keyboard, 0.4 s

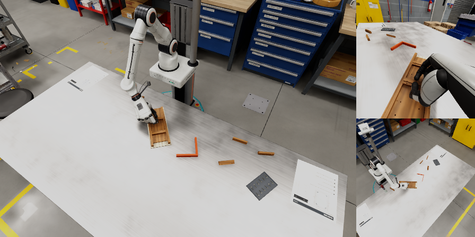R -147 1054 839, 46 88 11, 20 1 -98, 0, tips 25 52 154, 26 81 157, 9 63 92, -14 60 82, -31 59 74. Base. Camera 1847, 0 78 63, 100 0 0

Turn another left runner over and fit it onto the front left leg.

> f6 l2
